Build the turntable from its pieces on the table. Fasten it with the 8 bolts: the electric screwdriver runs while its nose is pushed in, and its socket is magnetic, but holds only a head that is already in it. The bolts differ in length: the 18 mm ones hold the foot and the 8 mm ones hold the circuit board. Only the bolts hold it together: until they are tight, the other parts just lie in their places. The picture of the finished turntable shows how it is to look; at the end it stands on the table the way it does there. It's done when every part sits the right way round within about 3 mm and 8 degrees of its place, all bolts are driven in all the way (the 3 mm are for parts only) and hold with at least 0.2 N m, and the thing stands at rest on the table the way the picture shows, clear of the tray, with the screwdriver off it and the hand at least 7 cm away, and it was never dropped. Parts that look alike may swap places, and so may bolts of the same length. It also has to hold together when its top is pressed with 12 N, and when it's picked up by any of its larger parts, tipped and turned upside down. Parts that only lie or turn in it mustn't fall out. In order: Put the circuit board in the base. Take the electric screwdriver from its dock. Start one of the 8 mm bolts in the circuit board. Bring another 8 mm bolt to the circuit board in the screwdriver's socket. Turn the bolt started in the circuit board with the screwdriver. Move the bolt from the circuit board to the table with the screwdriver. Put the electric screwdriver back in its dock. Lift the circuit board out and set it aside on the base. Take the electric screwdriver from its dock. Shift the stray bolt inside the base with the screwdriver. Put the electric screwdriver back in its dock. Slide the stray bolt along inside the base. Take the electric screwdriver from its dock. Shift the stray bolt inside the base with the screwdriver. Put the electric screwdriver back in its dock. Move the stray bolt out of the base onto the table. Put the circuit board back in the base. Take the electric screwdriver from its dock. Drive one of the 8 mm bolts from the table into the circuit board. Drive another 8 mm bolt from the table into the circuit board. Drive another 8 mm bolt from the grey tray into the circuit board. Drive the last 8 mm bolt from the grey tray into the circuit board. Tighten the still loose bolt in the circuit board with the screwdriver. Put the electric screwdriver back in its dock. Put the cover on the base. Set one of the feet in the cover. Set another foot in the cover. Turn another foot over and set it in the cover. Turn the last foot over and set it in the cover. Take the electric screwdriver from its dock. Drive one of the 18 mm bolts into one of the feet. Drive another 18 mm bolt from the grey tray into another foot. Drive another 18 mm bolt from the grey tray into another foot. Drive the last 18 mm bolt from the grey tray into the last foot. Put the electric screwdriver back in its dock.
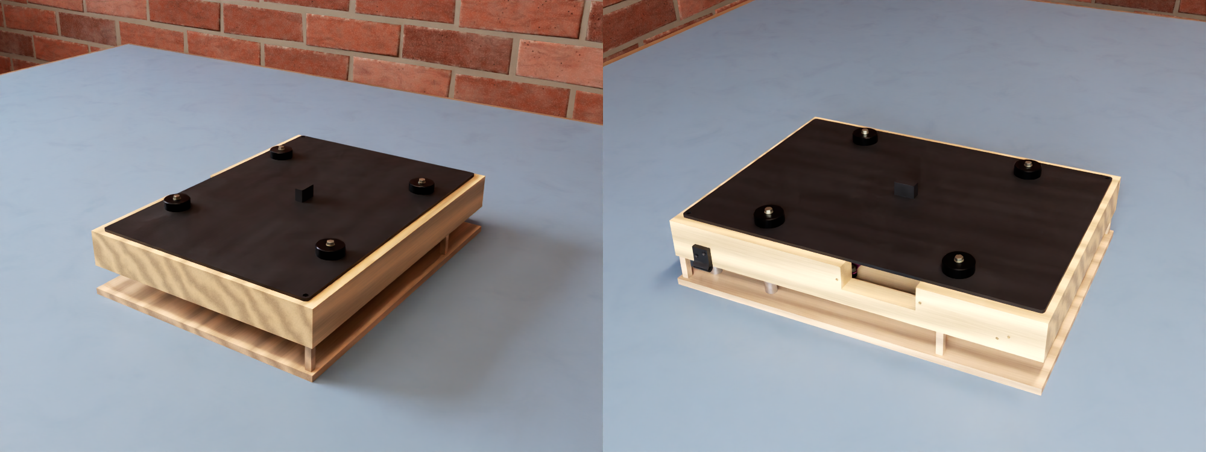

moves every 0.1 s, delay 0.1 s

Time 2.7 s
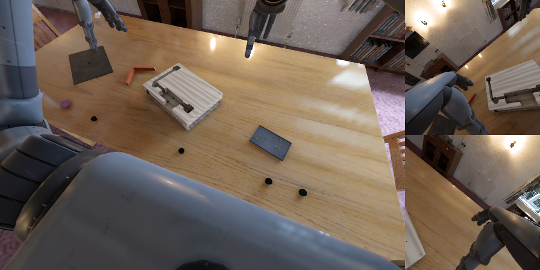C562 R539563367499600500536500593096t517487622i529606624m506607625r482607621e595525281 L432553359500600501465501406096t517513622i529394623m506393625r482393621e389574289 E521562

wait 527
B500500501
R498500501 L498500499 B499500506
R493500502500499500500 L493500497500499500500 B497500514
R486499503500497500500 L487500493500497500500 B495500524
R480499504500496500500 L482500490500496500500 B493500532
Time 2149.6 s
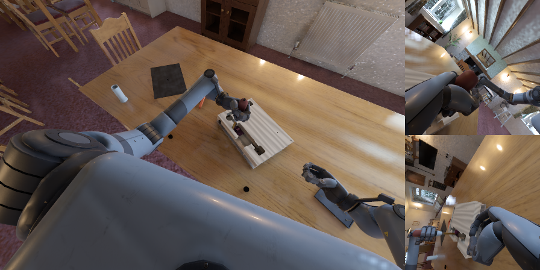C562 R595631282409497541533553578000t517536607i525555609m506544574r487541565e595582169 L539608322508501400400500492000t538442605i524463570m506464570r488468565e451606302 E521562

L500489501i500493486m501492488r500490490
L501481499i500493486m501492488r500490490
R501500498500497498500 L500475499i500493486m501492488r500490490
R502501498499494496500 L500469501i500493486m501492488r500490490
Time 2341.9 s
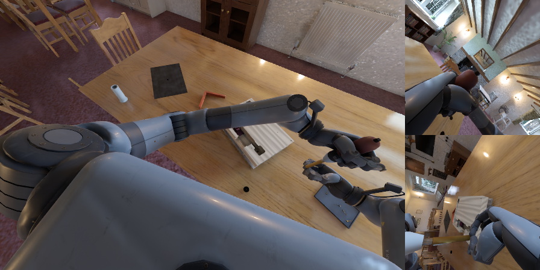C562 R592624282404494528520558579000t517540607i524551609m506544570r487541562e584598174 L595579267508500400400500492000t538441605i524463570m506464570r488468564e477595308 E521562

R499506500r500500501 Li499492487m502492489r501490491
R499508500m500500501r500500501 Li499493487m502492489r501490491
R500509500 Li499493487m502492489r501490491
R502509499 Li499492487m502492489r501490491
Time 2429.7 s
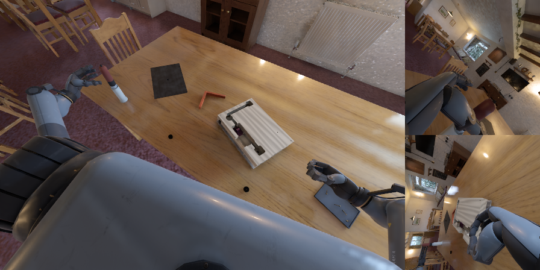C562 R595620281404495528520558579000t518540608i524550608m506544572r487541564e585596173 L370609391581517556557501418096t517513622i529394623m506393624r482393621e397595274 E521562

R499482499 L510461526484510521500
R499489501 L511459526483509523500e477450523
R500495501 L508462521483507525500
R501499500 L503468513483504525500
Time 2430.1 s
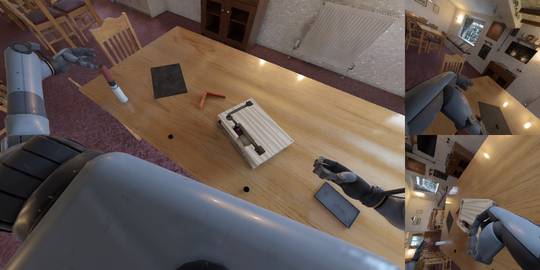C562 R595613281404495528520558579000t518540608i524550608m506544572r487541564e586595172 L374596401578550538545496411096t517513622i529394623m506393624r482393621e389580282 E521562

L499475501483501525500
L495481490484499526500
L490489478486497526500
L486495470488496526500
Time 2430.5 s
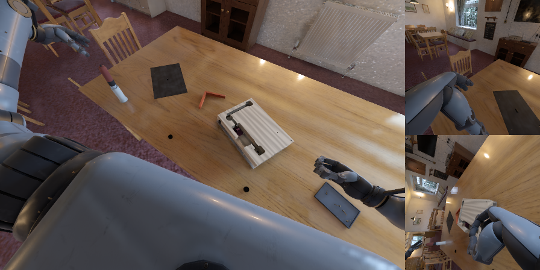C562 R595613281404495528520558579000t518540608i524550608m506544572r487541564e586595172 L373585401553583518546490412096t517513622i529394623m506393624r482393621e384561286 E521562

L485498466489495525500
L485499466491494523500
L487499471493495519500
L490499478495496515500
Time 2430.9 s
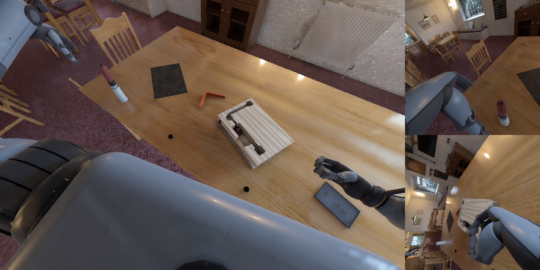C562 R595613281404495528520558579000t518540608i524550608m506544572r487541564e586595172 L365584387516598506556495417096t517513622i529394623m506393624r482393621e379554275 E521562

L494500486497497510500
L497501491498498506500
L498500496
hold
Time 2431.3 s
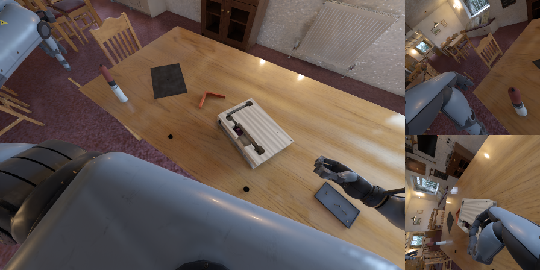C562 R595613281404495528520558579000t518540608i524550608m506544572r487541564e586595172 L362584380499600501560502420096t517513622i529394623m506393624r482393621e378554270 E521562

L500500499
hold
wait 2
B500500502
R499500502500499500500 L496500497500499500500 B500500510
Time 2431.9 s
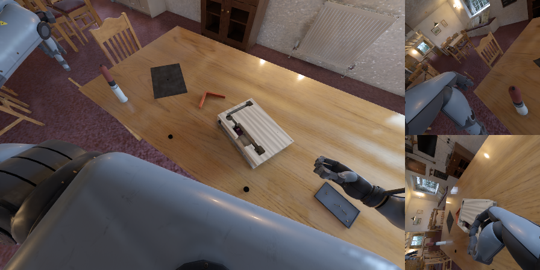C562 R595613281404495528520558579000t518540608i524550608m506544572r487541564e586595172 L362584380499600501560501420096t517513622i529394623m506393624r482393621e378554269 E521562

R495500508500498500500 L487500489500498500500 B500500523
R490499516500496500500 L476501479500496500500e498506484 B500500539
R487499520500494500500 L469501472500494500500 B500500552
R486499520500494499500 L469500471500494500500 B500500562
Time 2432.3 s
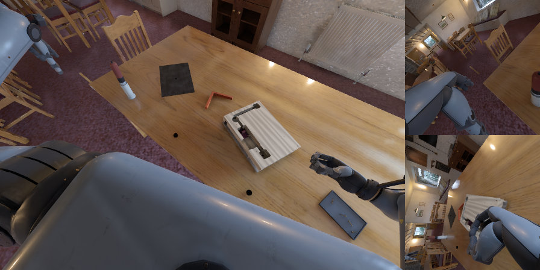C562 R591613287403494522515558580000t518540608i524550608m506544572r487541564e589596177 L352584371499600500565501424096t517513622i529394623m506393624r482393621e377557263 E521562

R488499516500495499500 L475500475500495500500 B500500567
R492500512500497500500 L482500481500496500500 B500500571
R495500508500498500500 L488499487e500501491 B500500572
R497500504 L493499493500499500500 B500500571
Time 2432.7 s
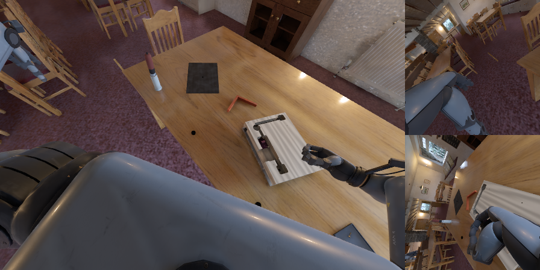C562 R587613292402495517510558581000t518540608i524550608m506544572r487541564e592598182 L344585363499600501569501428096t517513622i529394623m506393624r482393621e377560257 E521562

L499500499 B500500566
R502500497500501500500 L506500506500501500500 B499500558
R506500491500502500500 L513499513500503500500 B499500547
R510500486500504500500 L520499519500504501500 B500500535
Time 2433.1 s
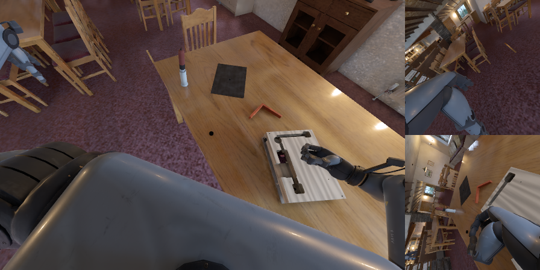C562 R588613291402495518512558581000t518540608i524550608m506544572r487541564e592597181 L346585365500600501568501427096t517513622i529394623m506393624r482393621e378560259 E521562

R512500483500505501500 L525499524500504501500 B500500522
R513501482500506501500 L529500528500505500500e500488519 B501500508
R513501481500506500500 L530500528500506500500 B510500500
R510500485500504500500 L524500521500505500500 B526500498
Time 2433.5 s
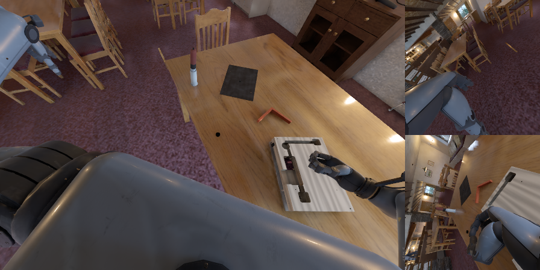C562 R593613284404495526519558579000t518540608i524550608m506544572r487541564e587595175 L358584377499600501562501422096t517513622i529394623m506393624r482393621e378555268 E521562

R507501494 L516501516 B540500499
R504502502499501500500 L509503512 B548500499
R502501502 L505502507 B549500498
L501500501500501500500 B543500498
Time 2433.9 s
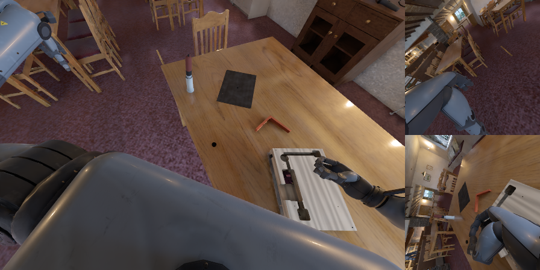C562 R595613280404495529521559578000t518540608i524550608m506544572r487541564e585594170 L362585380499600500560501420096t517513622i529394623m506393624r482393621e377554268 E521562

B530500499
R499499496 L498498495 B513500500
R499499496 L499498495 B502500495
R501498492501501500500 L504498499 B499500487
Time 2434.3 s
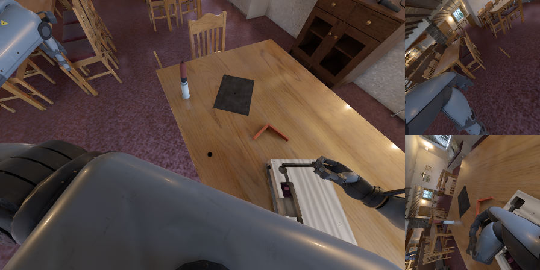C562 R595613280404495528520559579000t518540608i524550608m506544572r487541564e585595171 L362585380499600500560501420096t517513622i529394623m506393624r482393621e378554269 E521562

R505499489500503500500 L514499510500502500500 B499500474
R509501487499504500500 L524500521500505500500 B500500462
R511501484500505501500 L530499525500505500500 B500500451
R509501483500505501500 L529499521500504500500e504483517 B500500444
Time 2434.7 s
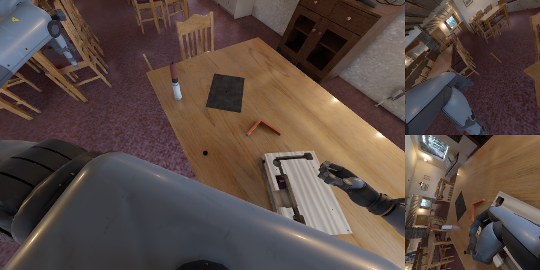C562 R598613275406495534525559577000t518540608i524550608m506544572r487541564e582593167 L371585387499600500556501417096t517513622i529394623m506393624r482393621e379550275 E521562

R507500483500504500500 L524499516500504500500 B500500437
R506499485501503500500 L520499513500504500500 B500500431
R505500489500503500500 L518499512501503500500 B500500426
R504500492500502500500 L515500510501502500500 B500500424
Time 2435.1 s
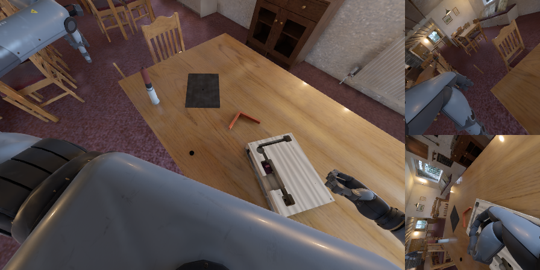C562 R601613269408495539529559576000t518540608i524550608m506544572r487541564e578592164 L381584394499600500551501414096t517513622i529394623m506393624r482393621e381543282 E521562

R502500494500501500500 L511500507500502500500 B500500422
R501500495500501500500 L506500503 B500500423
R500500498 B501500426
R499500502 L496500498 B501500431
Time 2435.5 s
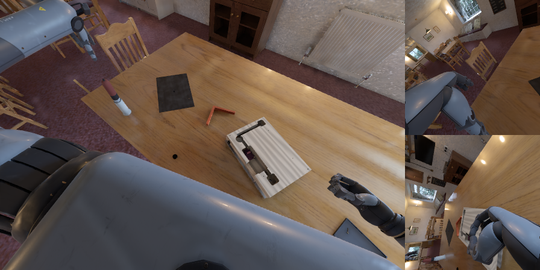C562 R602613267409495541530559575000t518540608i524550608m506544572r487541564e578591165 L384584396499600500549501413096t517513622i529394623m506393624r482393621e380541280 E521562

R498500506500498500500 L491500495501499500500 B500500437
R496500509500497500500 L486501491501498500500 B500500445
R495499511500497500500 L482500487500497500500 B500500454
R494499513500497500500 L478500485500496500500 B500500463
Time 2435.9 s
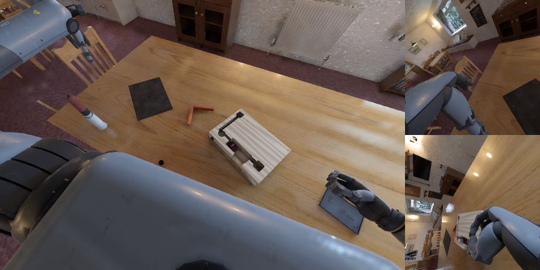C562 R600613270408495538528559576000t518540608i524550608m506544572r487541564e579592166 L379584393499600501551502414096t517513622i529394623m506393624r482393621e380544279 E521562

R493500515500496500500 L476500483500496500500 B500500474
R491500517500496500500 L474500481500496500500 B500500486
R491500518500495500500 L472501479499495500500
R491499516500495500500 L474500480500495500500e497508484
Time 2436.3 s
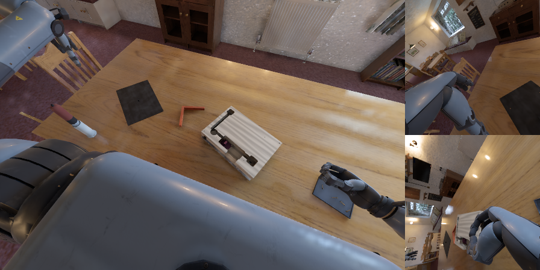C562 R597613278405495531522558578000t518540608i524550608m506544572r487541564e583594170 L367584384499600501558501418096t517513622i529394623m506393624r482393621e378552273 E521562

R494500511 L482500485500497500500
R497500506500499500500 L491500492
L497500497499499500500
R500500501
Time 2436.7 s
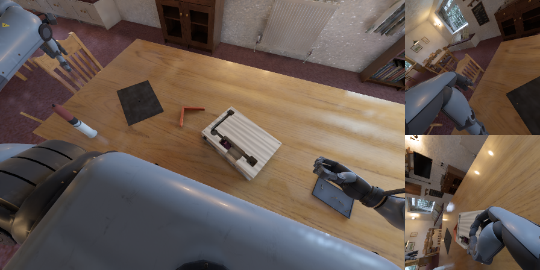C562 R595614281404494528520559579000t518540608i524550608m506544572r487541564e585595172 L362585380499600501560501420096t517513622i529394623m506393624r482393621e378555269 E521562

L501500500500500500500
L500500500
hold
hold
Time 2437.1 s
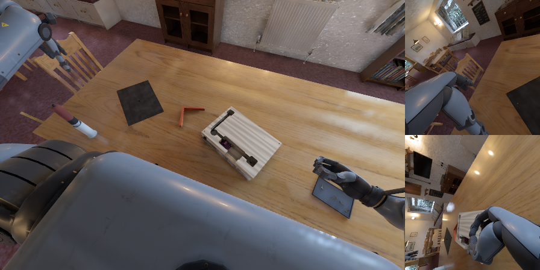C562 R595614281404494528520559579000t518540608i524550608m506544572r487541564e585595172 L362585380499600501560501420096t517513622i529394623m506393624r482393621e378555269 E521562

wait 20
Lm500512500r500505501
Li500501500m500538492r502527499
Lm500556469r505559479
Lm500547455r504559453
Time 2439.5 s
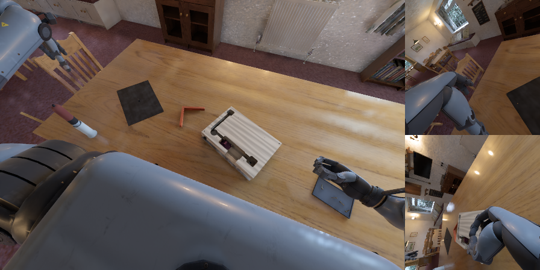C562 R595614281404494528520559579000t518540608i524550608m506544572r487541564e585595172 L362585380499600501560501420083t517513622i529395623m506432615r485425619e378555269 E521562

Lm500524461r502535449
hold
Lm500501493
Lr500500497
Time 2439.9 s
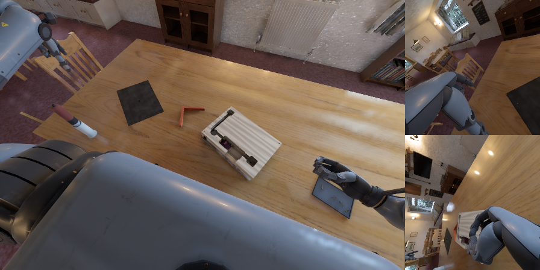C562 R595614281404494528520559579000t518540608i524550608m506544572r487541564e585595172 L362585380499600501560501420072t517513622i529395623m506456576r487460568e378555269 E521562

hold
Lr500500499
L501502500500501500500t500495502i499510502
L505508501500505500500t500490502i498516501
L510516503501510500500t500489502i499516498
L515525506501516500500t500489501i499512492
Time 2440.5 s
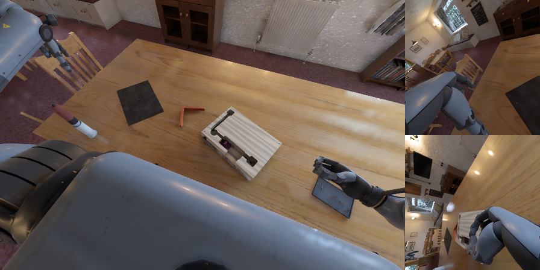C562 R595614281404494528520559579000t518540608i524550608m506544572r487541564e585595172 L363588380499600501556501417058t517506624i528408625m506456575r487460567e378556269 E521562

L520534508501522500500t500490496i499512485
L524538509501525500500t500491492i499511487
L525541510502526500500t500490487i499510493e502509502
L524541511502526500500t500489487i499510498
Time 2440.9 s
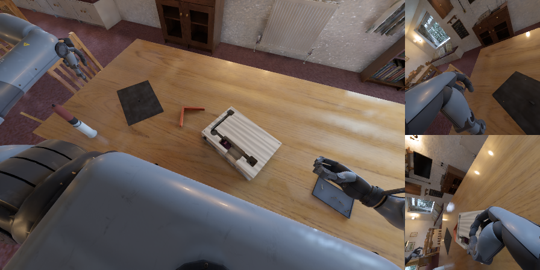C562 R595614281404494528520559579000t518540608i524550608m506544572r487541564e585595172 L373603384499600502525502403037t517493619i527424610m506456575r487460567e379561269 E521562

L524539511502526499500t500489491i499512500
L526537510502526499500t500490496i499508500
L527537509502527499500t500490499i499505500
L527538509501527499500t500490500i500503500
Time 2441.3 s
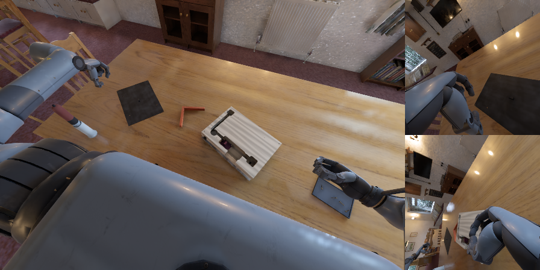C562 R595614281404494528520559579000t518540608i524550608m506544572r487541564e585595172 L384620388501600504485504401017t517480608i526436609m506456575r487460567e381566275 E521562

L526538510501526499500t500492500
L526538511501526499500t500503499i500503499m500500499
L525537511501525499500t501498497i500508496m500500497r500500498
L524533510502524499500t501491495i499513493r500500497
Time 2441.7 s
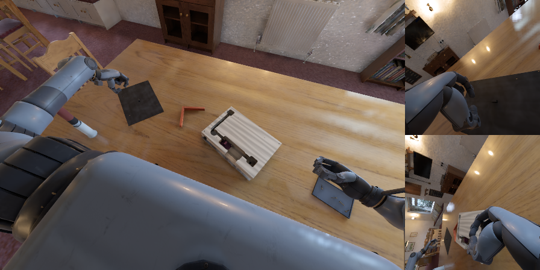C562 R595614281404495528520559579000t518540608i524550608m506544572r487541564e585595172 L396638392504600504447506415010t517474608i525439609m506456575r487460567e390577287 E521562

L520527508502520500500t502486495i499513493m500500497r500500497
L513519505501513500500t501490497i500506497m500500497r500500497
L506511503500508500500t499504504i501488506m500500503r500500503
L502505501i501488506
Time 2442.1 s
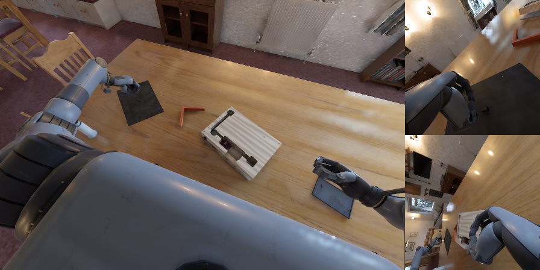C562 R595614281404494528520559579000t518540608i524550608m506544572r487541564e585595172 L403649395507600505427508432000t519463604i524450603m506456571r487460563e398582296 E521562

hold
L500500499m500500501r500500501
Lt500501500
hold
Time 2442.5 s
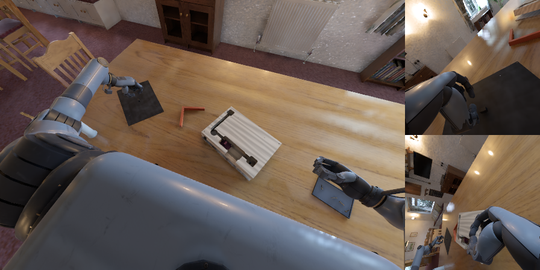C562 R595614281404494528520559579000t518540608i524550608m506544572r487541564e585595172 L404649395506600504426508433005t517469608i525439609m506456575r487460567e398582297 E521562

hold
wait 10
L500504500
L499509499
L499514499
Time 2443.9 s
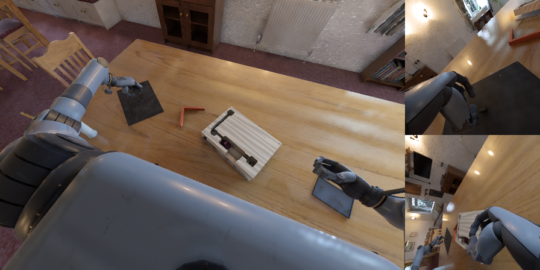C562 R595614281404494528520559579000t518540608i524550608m506544572r487541564e585595172 L403650395506600504426508433006t517469607i525438609m506456575r487460567e399583297 E521562

L498517499
L498517499
L498515499
L498512499
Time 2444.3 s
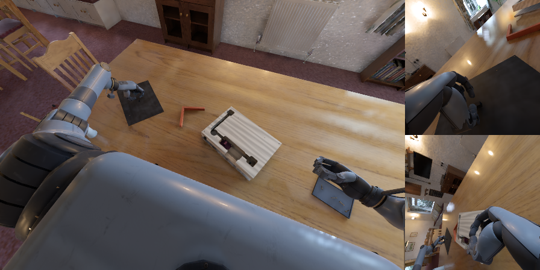C562 R595614281404494528520559579000t518540608i524550608m506544572r487541564e585595172 L403658395507600504426508433006t517469607i525438609m506456575r487460567e403585299 E521562

L500508499
L500505499
L499503499
hold
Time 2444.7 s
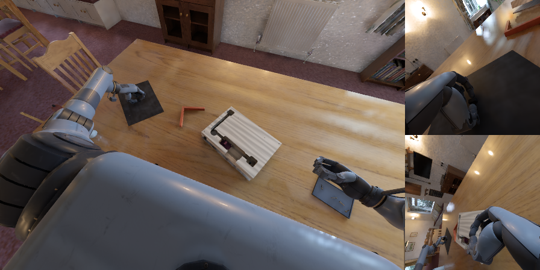C562 R595614281404494528520559579000t518540608i524550608m506544572r487541564e585595172 L402661394506600504426508433005t517469607i525438609m506456575r487460567e404585300 E521562

hold
Lt500497500i500503500
Lt500495500i500505500
L500501500
Li500500499
